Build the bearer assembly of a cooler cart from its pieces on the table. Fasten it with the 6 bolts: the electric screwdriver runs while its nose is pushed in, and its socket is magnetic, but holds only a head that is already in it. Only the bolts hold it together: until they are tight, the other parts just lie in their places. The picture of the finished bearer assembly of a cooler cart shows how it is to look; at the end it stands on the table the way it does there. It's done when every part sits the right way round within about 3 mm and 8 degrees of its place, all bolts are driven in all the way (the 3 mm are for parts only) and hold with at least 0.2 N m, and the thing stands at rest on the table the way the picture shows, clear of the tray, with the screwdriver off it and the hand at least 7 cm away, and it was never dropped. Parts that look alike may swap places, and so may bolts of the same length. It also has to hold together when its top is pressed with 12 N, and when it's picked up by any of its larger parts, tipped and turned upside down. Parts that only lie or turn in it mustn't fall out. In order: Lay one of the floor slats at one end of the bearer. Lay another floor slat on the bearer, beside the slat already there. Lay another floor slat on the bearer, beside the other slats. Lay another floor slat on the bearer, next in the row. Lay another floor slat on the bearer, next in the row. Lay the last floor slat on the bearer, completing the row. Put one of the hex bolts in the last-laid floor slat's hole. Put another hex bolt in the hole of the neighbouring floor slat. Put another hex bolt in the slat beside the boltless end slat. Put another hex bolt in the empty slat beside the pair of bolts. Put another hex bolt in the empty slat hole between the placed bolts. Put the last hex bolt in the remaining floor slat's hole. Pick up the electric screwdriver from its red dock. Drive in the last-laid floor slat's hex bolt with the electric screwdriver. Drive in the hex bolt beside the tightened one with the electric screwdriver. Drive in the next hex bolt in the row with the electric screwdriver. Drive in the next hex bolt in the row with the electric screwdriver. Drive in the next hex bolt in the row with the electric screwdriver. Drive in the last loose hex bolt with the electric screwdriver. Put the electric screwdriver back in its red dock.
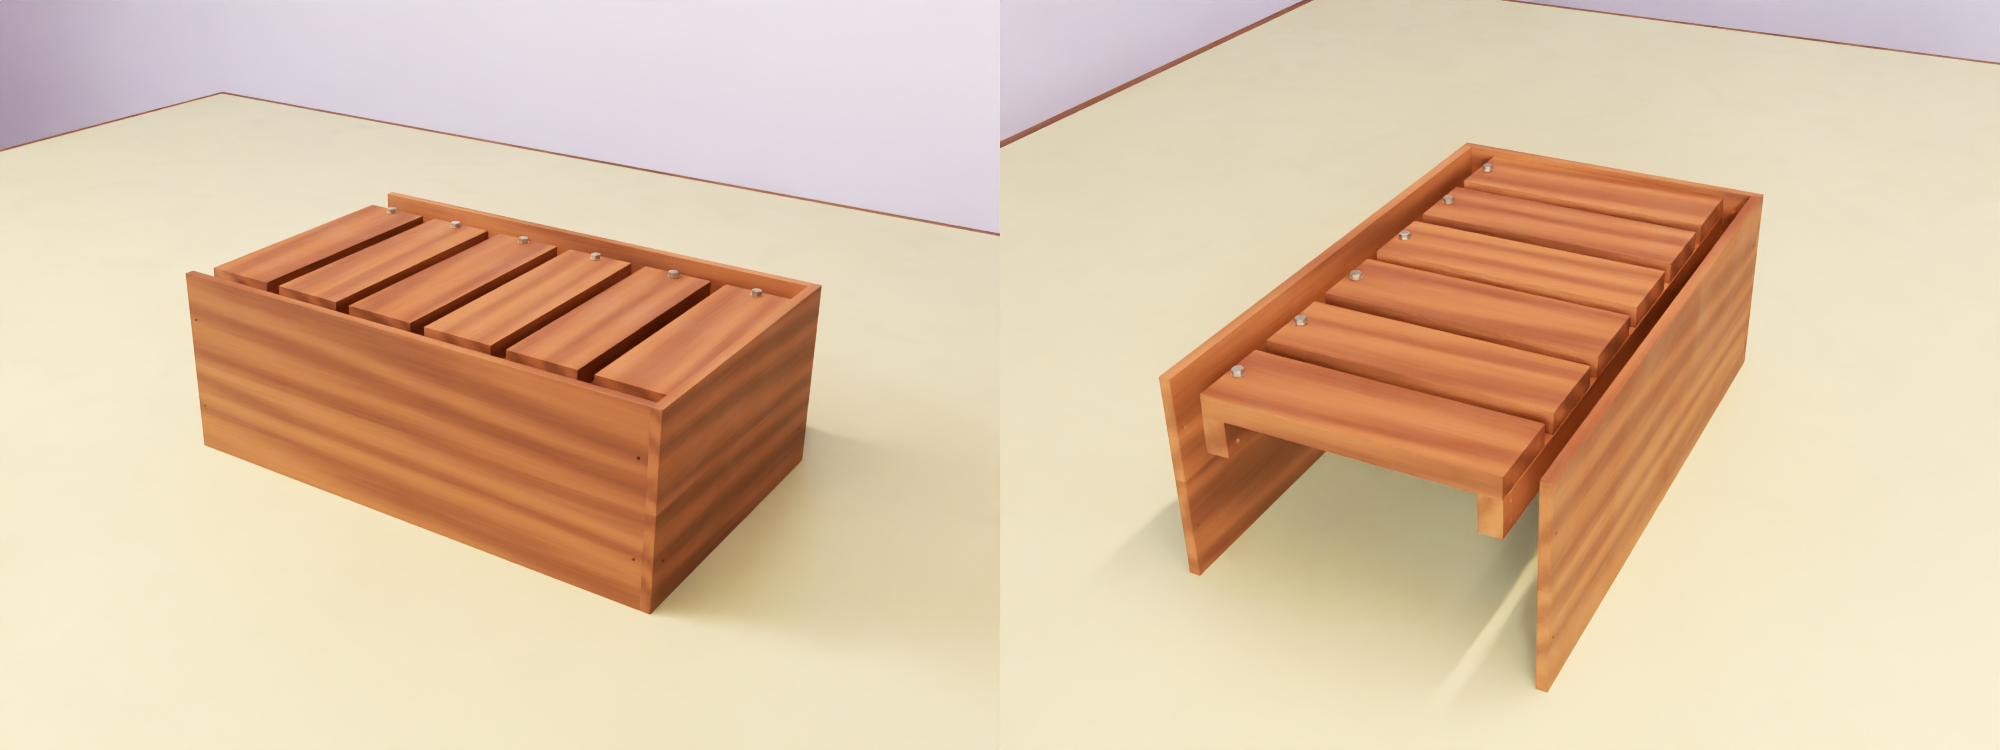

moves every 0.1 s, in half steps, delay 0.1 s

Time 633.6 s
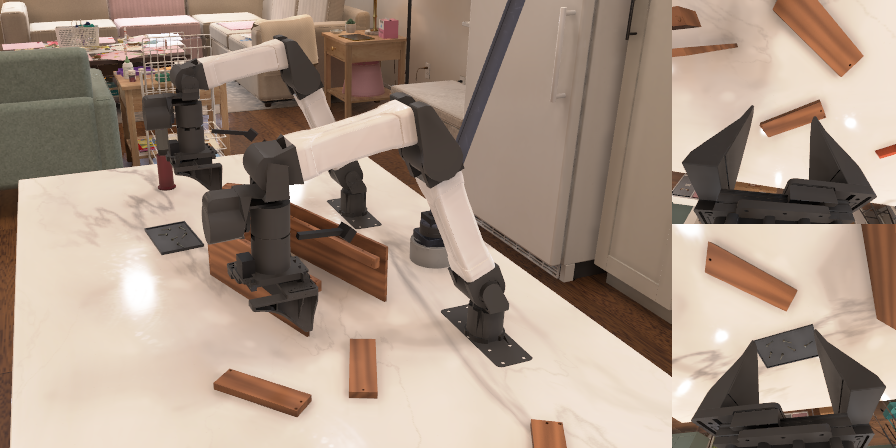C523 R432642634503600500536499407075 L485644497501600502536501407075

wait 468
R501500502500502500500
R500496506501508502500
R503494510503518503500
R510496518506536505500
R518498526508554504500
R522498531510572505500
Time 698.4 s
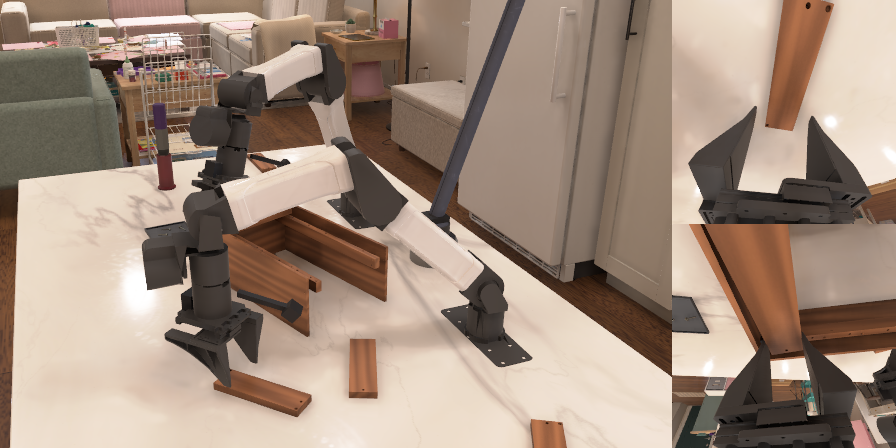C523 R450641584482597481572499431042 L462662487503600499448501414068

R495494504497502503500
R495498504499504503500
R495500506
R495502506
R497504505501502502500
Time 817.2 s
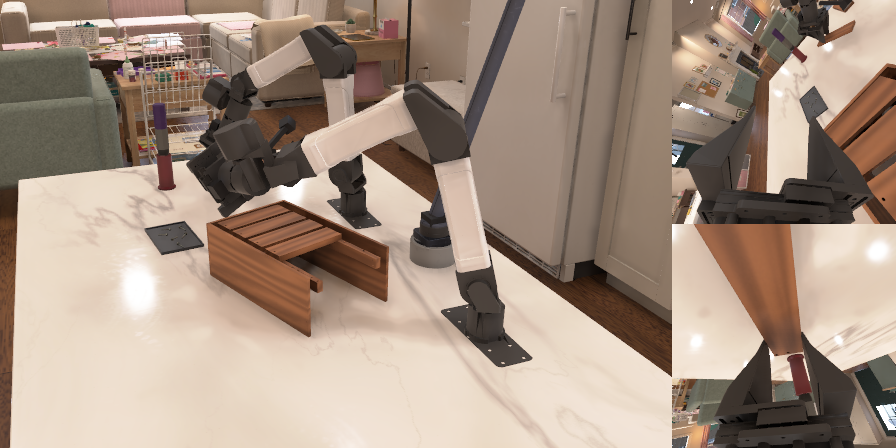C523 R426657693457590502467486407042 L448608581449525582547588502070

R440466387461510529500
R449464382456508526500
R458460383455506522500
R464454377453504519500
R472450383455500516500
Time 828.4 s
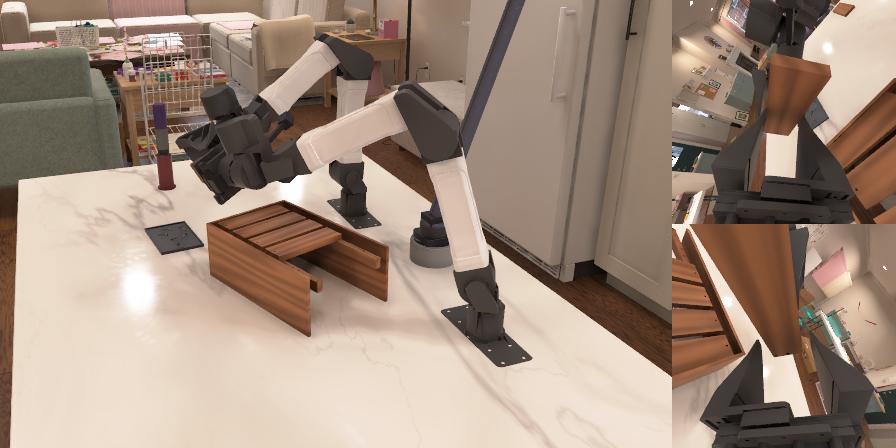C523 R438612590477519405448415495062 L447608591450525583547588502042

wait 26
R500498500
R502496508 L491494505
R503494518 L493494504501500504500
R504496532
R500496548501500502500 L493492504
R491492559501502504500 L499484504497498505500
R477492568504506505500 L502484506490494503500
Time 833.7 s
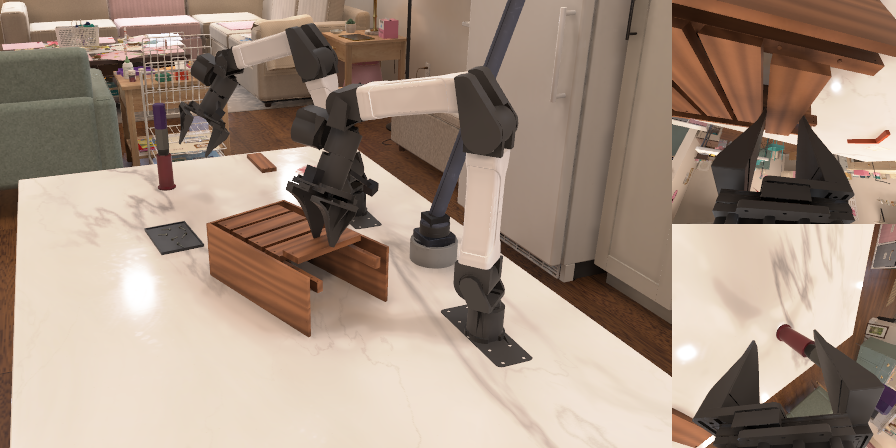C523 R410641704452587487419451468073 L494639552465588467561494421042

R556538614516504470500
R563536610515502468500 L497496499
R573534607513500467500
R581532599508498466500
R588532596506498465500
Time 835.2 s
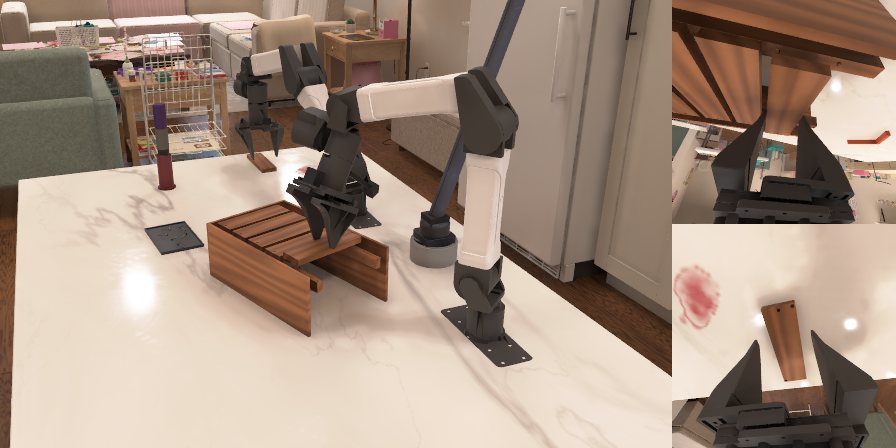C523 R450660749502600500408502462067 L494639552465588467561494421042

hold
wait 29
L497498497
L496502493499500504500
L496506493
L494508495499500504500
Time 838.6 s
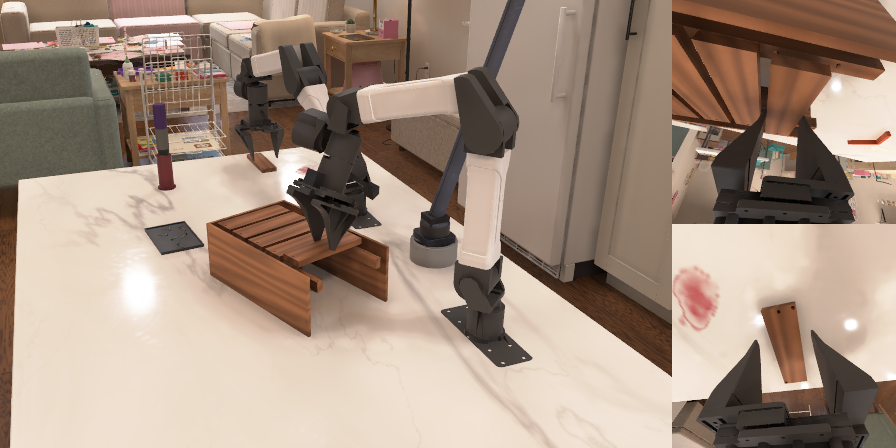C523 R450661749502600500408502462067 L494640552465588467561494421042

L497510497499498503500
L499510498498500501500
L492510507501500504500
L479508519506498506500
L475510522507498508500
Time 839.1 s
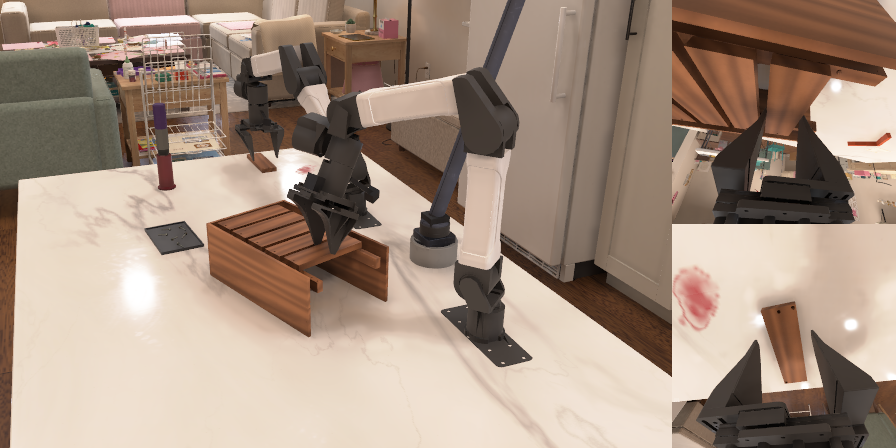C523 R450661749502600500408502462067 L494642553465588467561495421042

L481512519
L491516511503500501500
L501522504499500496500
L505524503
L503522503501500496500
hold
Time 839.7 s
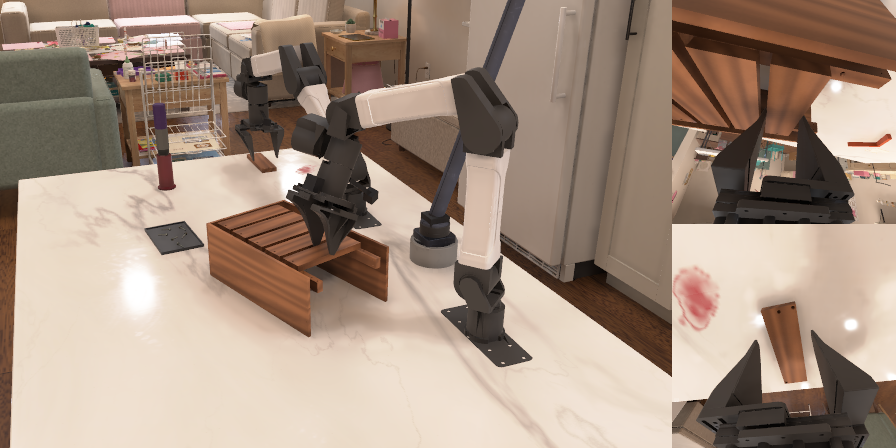C523 R450661749502600500408502462067 L494642552465588467561494421042

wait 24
L503520503501500496515
L501514504499500498503
L501504502500500500500
L497502503
hold
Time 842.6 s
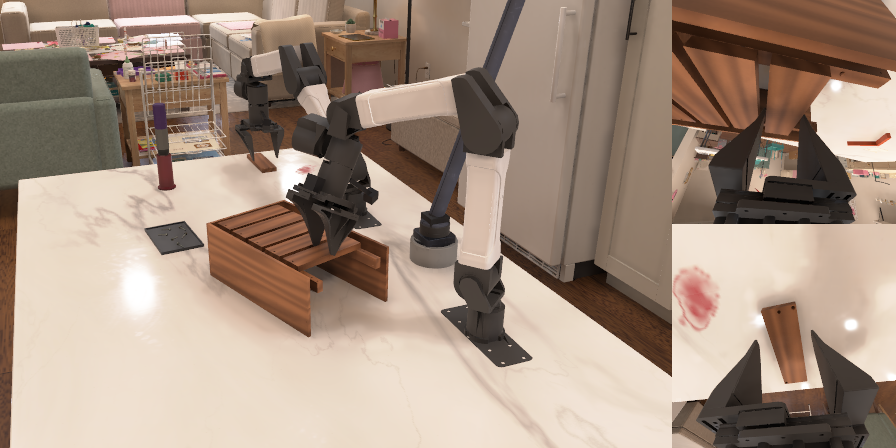C523 R450661749502600500408502462067 L494642552465587466562494422045

hold
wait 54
R505520503 L499498503
R504526501497498497497 L499492503
R504536501497498497507 L499488504
R505542503 L497484505
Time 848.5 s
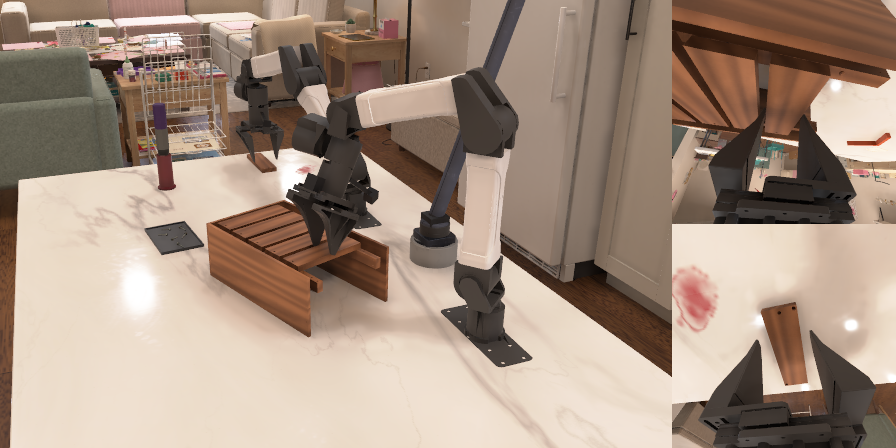C523 R449663749503600499408502461064 L494641552465587466562494421045

R507540502499500498500 L496480501
R504532501499500498472 L497476503
L495472510508496498500
L485470519516492499515
R504512501 L462472539535488504500
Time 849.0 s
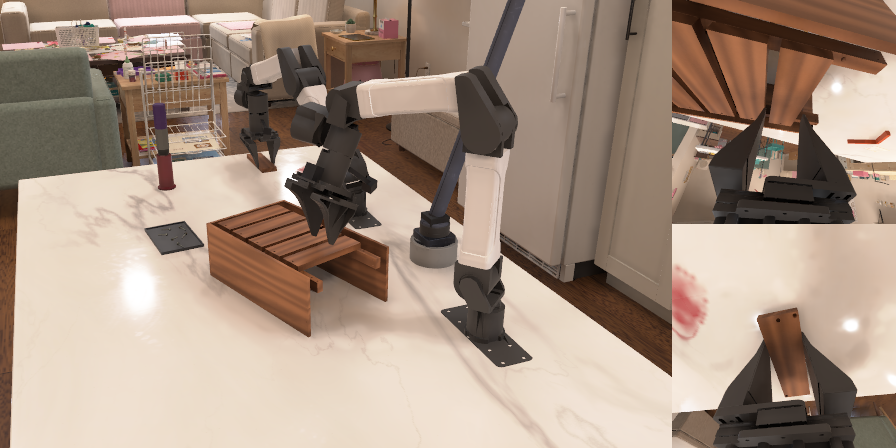C523 R450667749503600499408502462043 L492635554465589470563498423049

L438478557553482509521
R504512501499500498491 L422484566566480511500
L416488566569482512500
L407484564576484514500
L399478558583486516500
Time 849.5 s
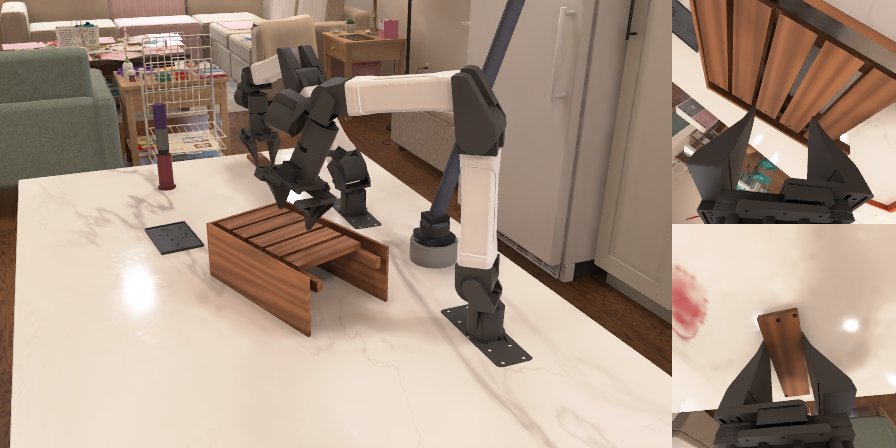C523 R450667749503600499408502462042 L475631568458590512571541442070

L398470544587490517500
L406458527585498518500
L423442503584506520500
L440432481581514525500
L467440466566518524500
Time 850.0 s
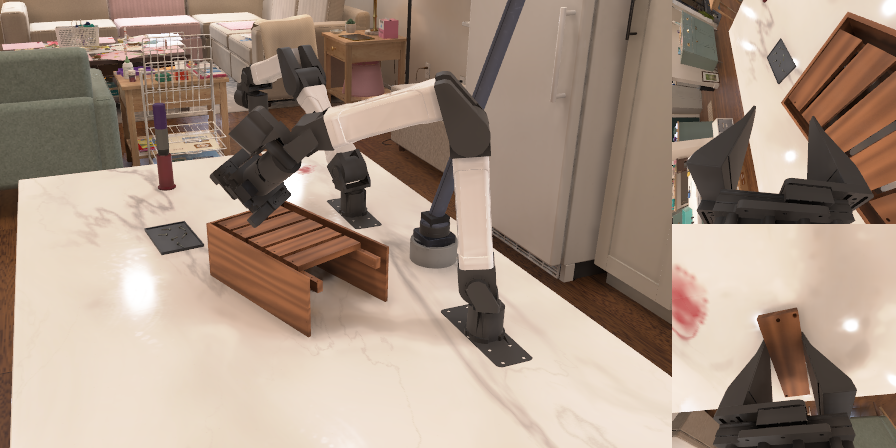C523 R450667749503600499408502462042 L454617573445551567559580487070

L487456464548518519500
L501474468531516511500
L503488476519512507500
L502500487
L500508494506502498500
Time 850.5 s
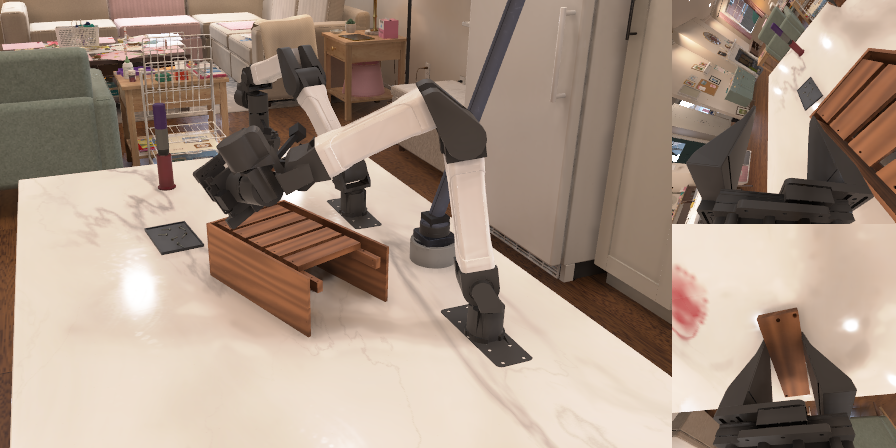C523 R450667749503600499408502462042 L453608567449526582547588502070

hold
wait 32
R504510501
R503498501
R501484502500498500500
R496460501503498501500
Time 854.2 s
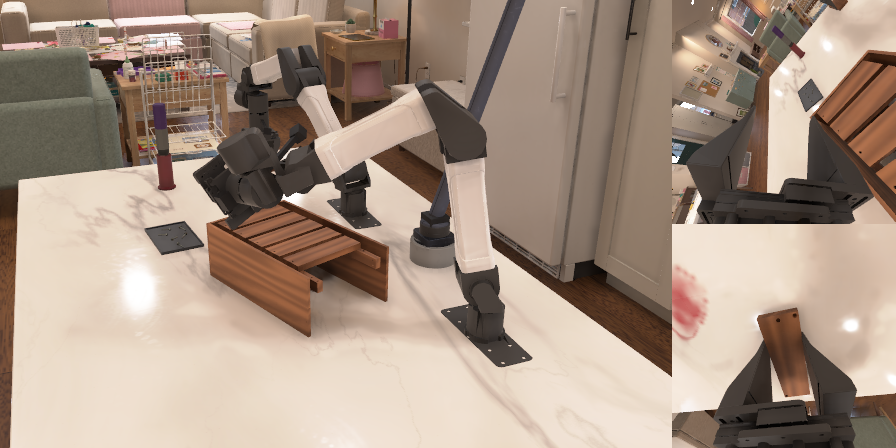C523 R450667749503600499408502461042 L454608567449525582547588502070

R487440498504494507500
R480430483505488511500
R474426462505480515500
R461426447508470520500
R453432435511464528500
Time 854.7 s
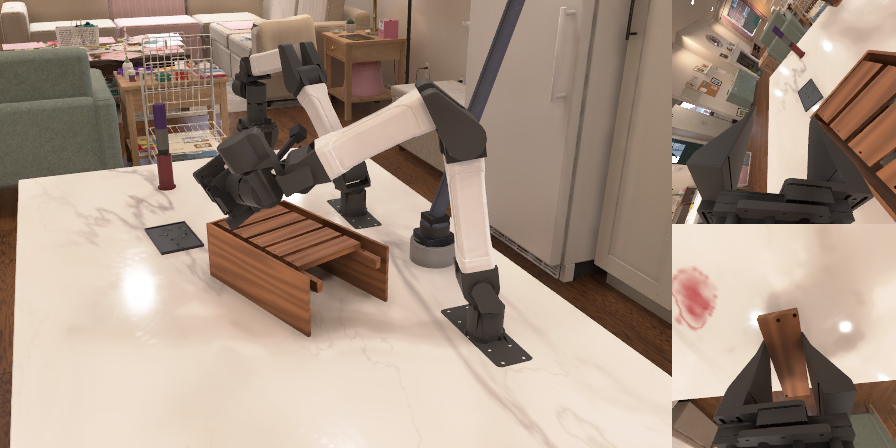C523 R446656745497600500412498453042 L454608567449525582547588502070

R448440420510454532500
R452446404511448536500
R456452390512442538500
R462456384512440538500
R459464389512438540500
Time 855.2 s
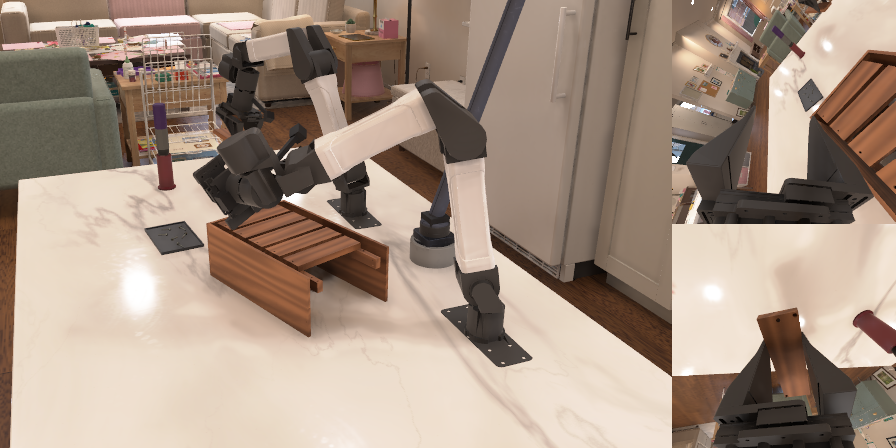C523 R435645723470596501440483422042 L454608567449525582547588502070

R453474395512440540500
R440482399512440540500
R428486403512440540500
R419486401513440542500
R420482397511440543500
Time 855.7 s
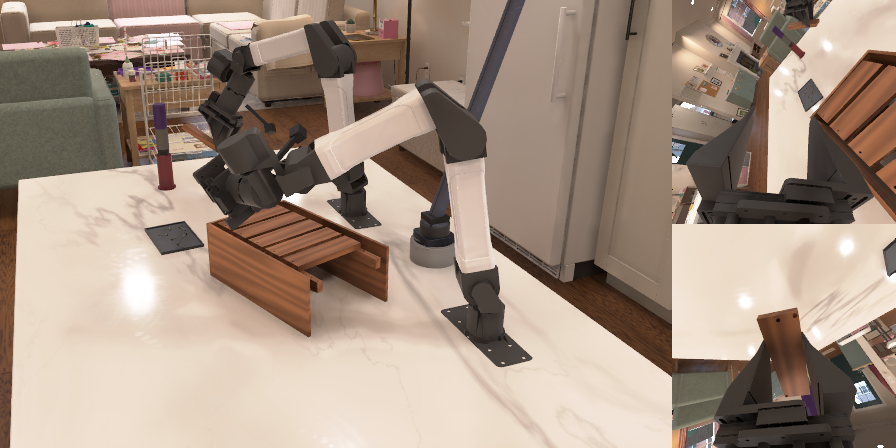C523 R421641699445582488492480402042 L454608567449525582547588502070

R428476395511442543500
R435474392511442543500
R446472385509442543500
R455470382507444544500
R466468383507448542500
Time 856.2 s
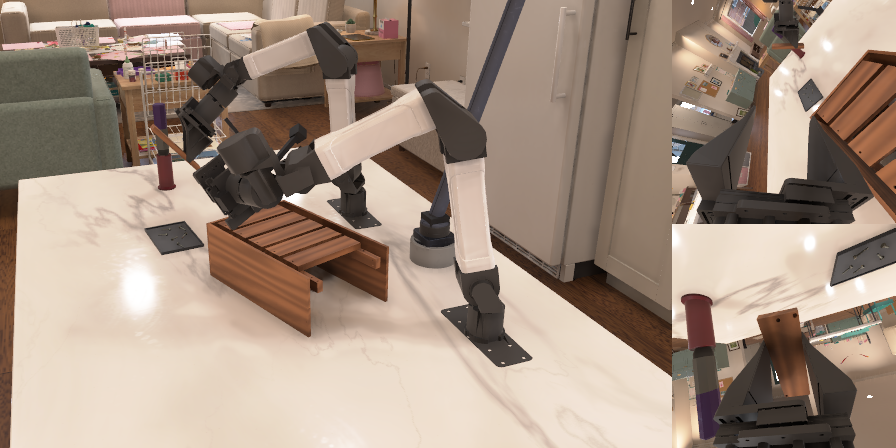C523 R405639673432564464542493410042 L454608567449525582547588502070

R477466390506452540500
R486464387504450541500
R492460379505448542500
R501458374503446545500
R511456373502446547500
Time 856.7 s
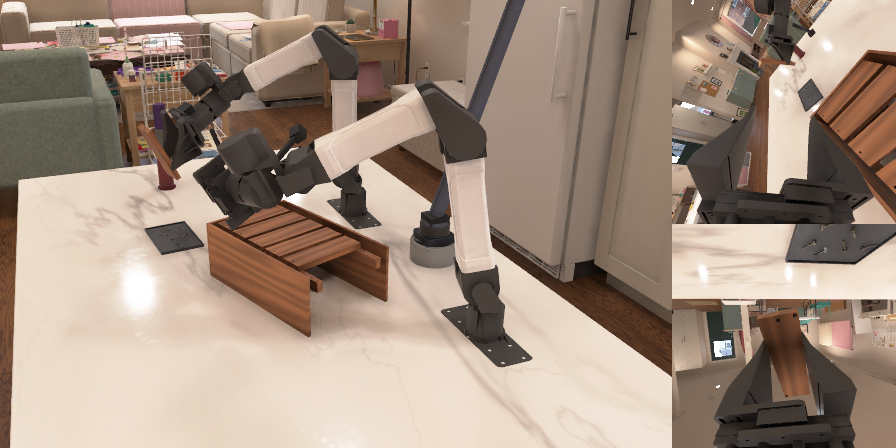C523 R401633646436546438574514434042 L454608567449525582547588502070

R524456375500448546500
R534454379500450546500
R544454380498450547500
R552454383498450547500
R562454389496452547500
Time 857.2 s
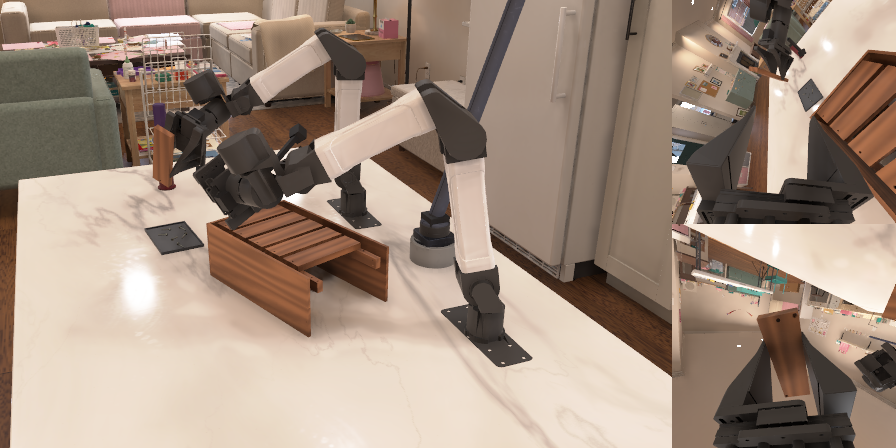C523 R408626617455526415585542468042 L454608567449525582547588502070

R568452395494452548500
R580452400491452547500
R586452406489452547500
R588456418488456543500
R585458430490460541500
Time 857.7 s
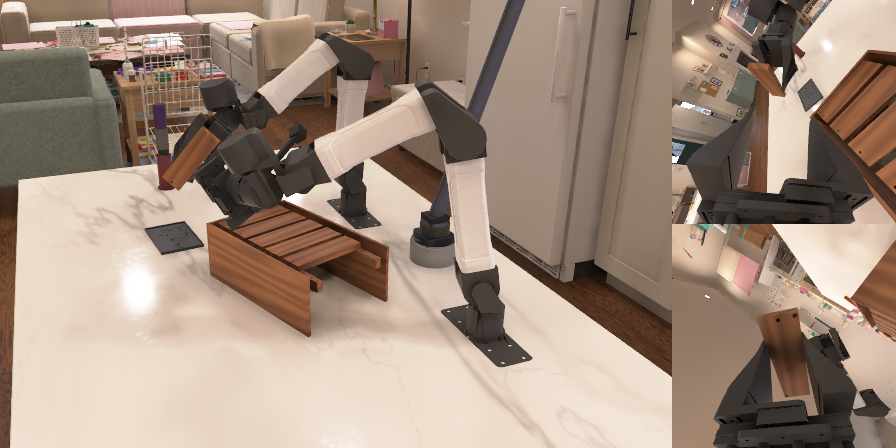C523 R425618593484510402572569496042 L454608567449525582547588502070

R587462436489464539500
R586462438488466535500
R564470443490474528500
R537476449492486521500
R515484462494492514500
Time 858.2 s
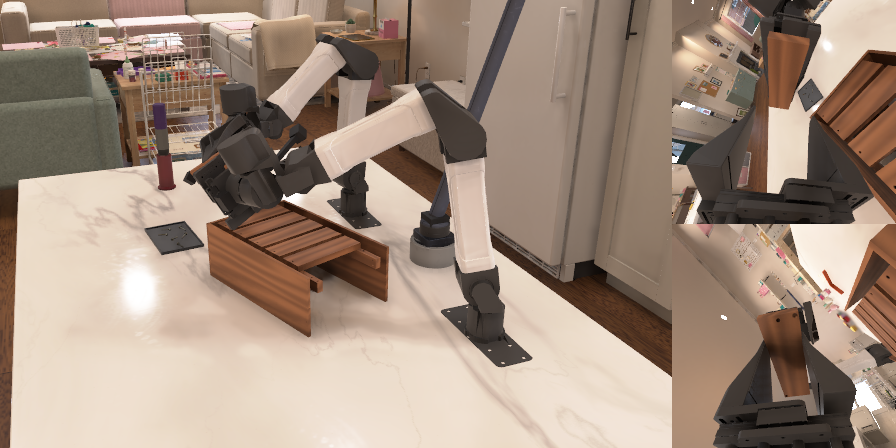C523 R442612578508502400554584506042 L454608567449525582547588502070

R503490476
R496490487
R497486490
hold
hold
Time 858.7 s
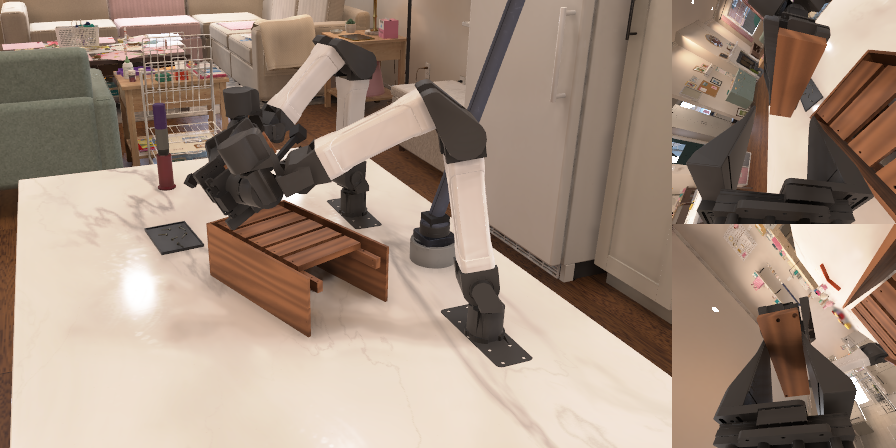C523 R444613574510502401552585507042 L454608567449525582547588502070

hold
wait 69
L497510511501500497500
L496512528499500498496
L492514542499498496500
L493514552501498496493
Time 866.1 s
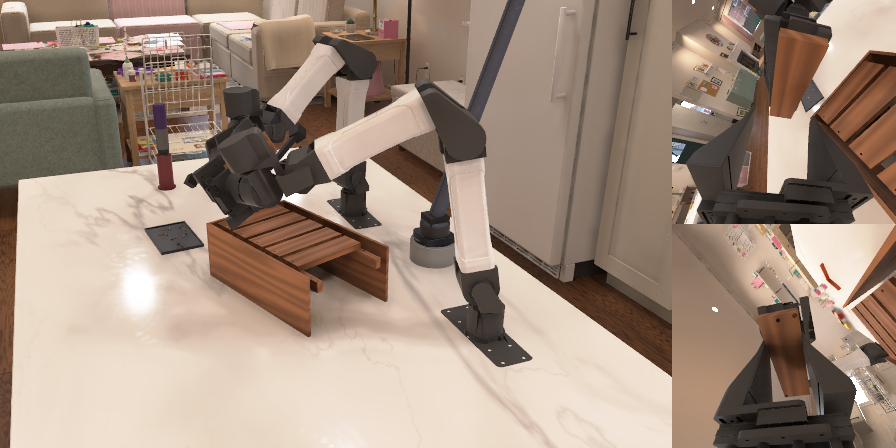C523 R444612574511502401552585507042 L453608570449525582547588502066

L491510545
L491506532500500500500
L491506518
hold
hold
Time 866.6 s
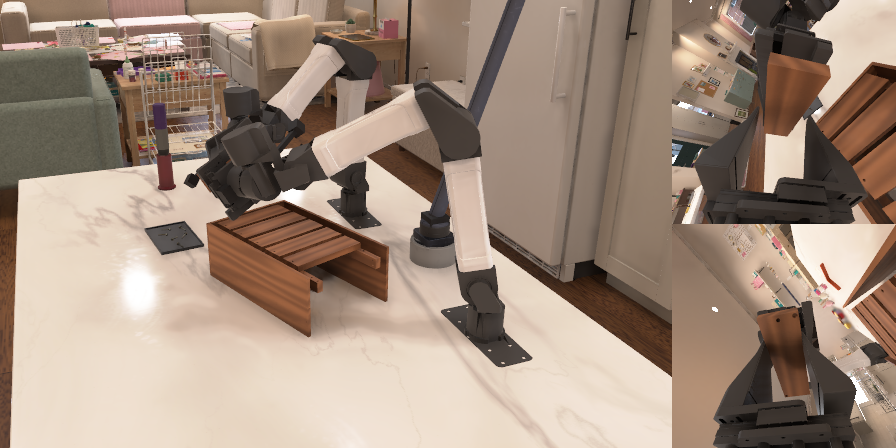C523 R444612574511502401552585507042 L453609578450526583549587502062

L493494504501498502474
hold
hold
hold
hold
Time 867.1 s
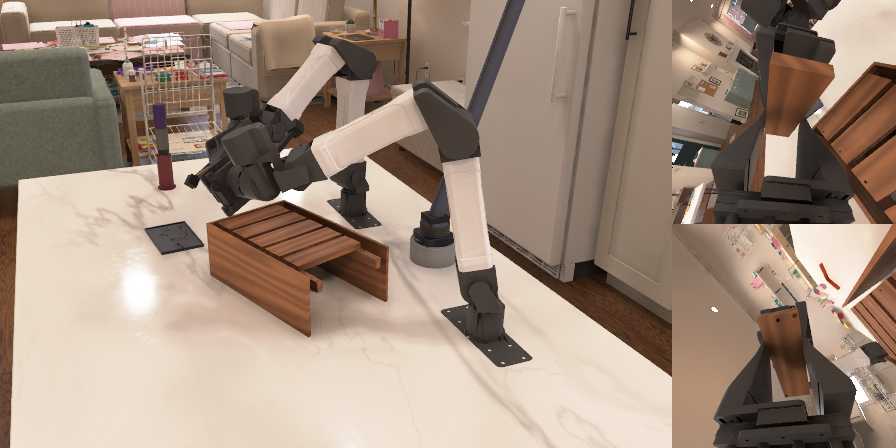C523 R444613574511502401553585508042 L452609578449525582548588503042

L495498504500500500491
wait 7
R492484496496502508520
R495488497497502505500
R497490497
R495490497499500503500
hold
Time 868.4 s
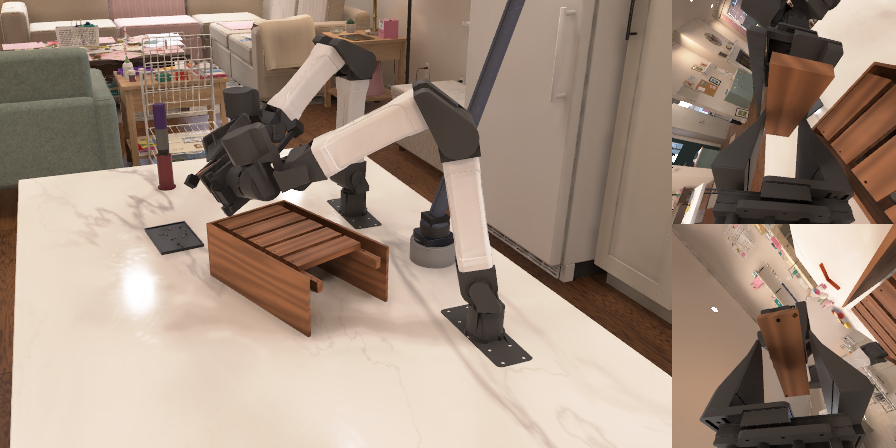C523 R444613575511502401553585507062 L452609578449525582548588503042

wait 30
R498494501
R499494509
R500496519
R499498536
R498502549501500497500 L497496505499498503500
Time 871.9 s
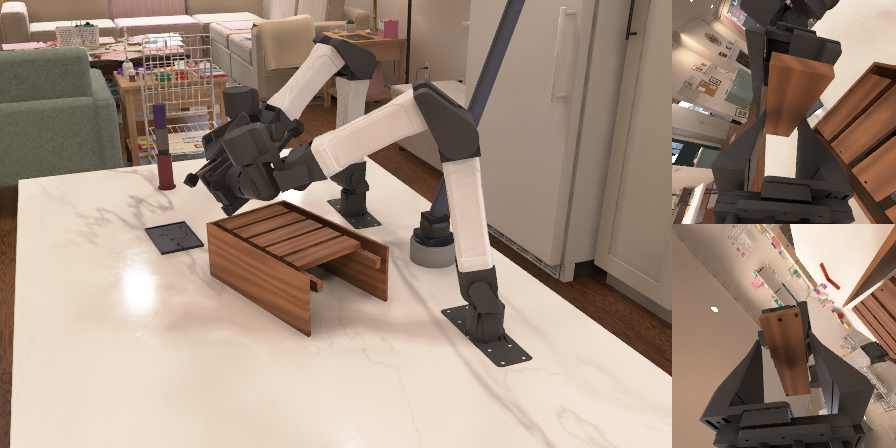C523 R443612576511502401553585507062 L452609578449525582548588503042

R499504552503502495500 L502486506497498503500
R493504550503506489500 L504484507490494503500
R475506548506516477500 L507494508477488499500
R459516544512526463500 L517504507461480497500
R451536538518536444500 L535516498443478492500
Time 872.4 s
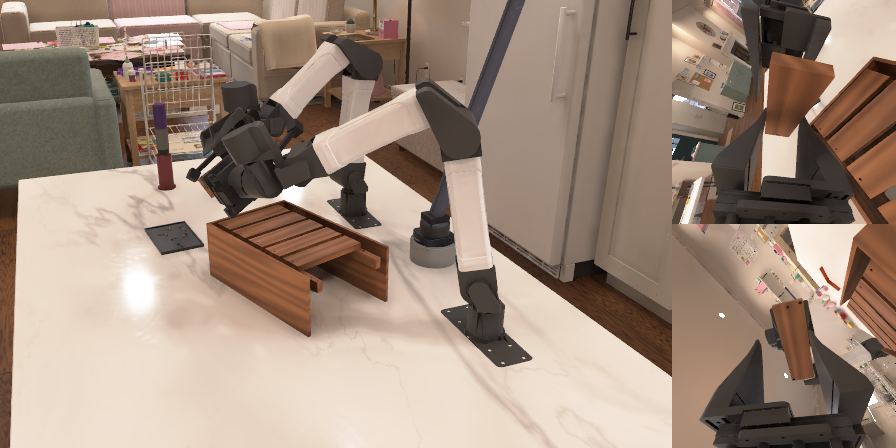C523 R439614588503505400562578506062 L453612579446537576552585496042

R449546537522544435500 L555524483430480490500
R452550542523550432500 L574528462421486489500
R460552548524552434500 L588528448422492486500
R472552551523550439500 L589516441431498488500
R482550556523548440500 L587510437436504488500
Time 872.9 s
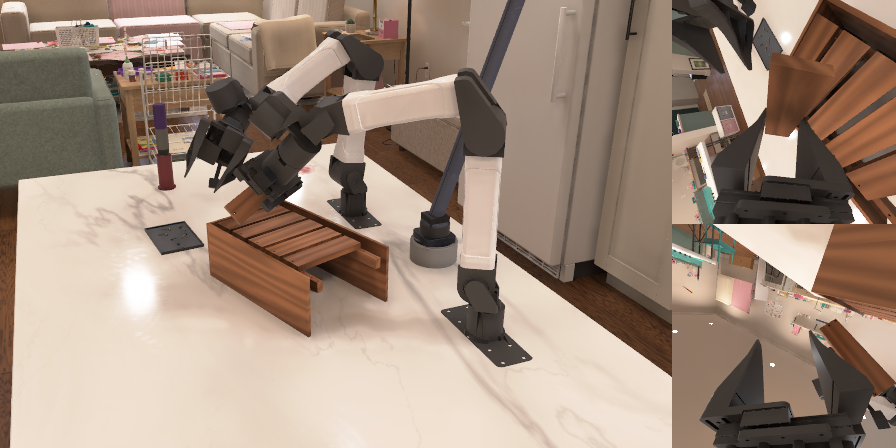C523 R429627597475530408593535487062 L469624571447579532566562457042

R492552563525552440500 L591514430438508488500
R503550572529558437500 L597520422435512487500
R516546579533562437500 L594522419437514486500
R527536586534562441500 L592528417439516485500
R539528593537564445500 L584530420445516485500
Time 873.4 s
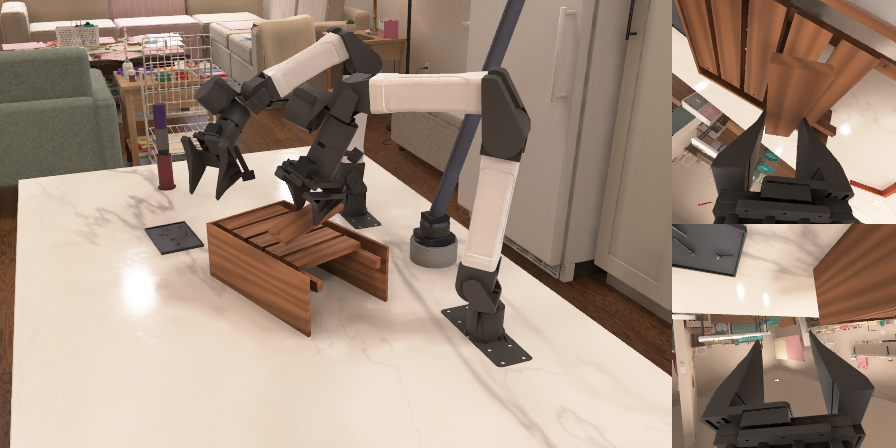C523 R431639614463566434585496448062 L491630554459591489567522429042

R546518595539562450500 L567528433455514489500
R551508589537558457500 L541524456469510495500
R551498583537552464500 L521522475480508498500
R551490576534546469500 L510522484
R541484565530538476500 L504520492
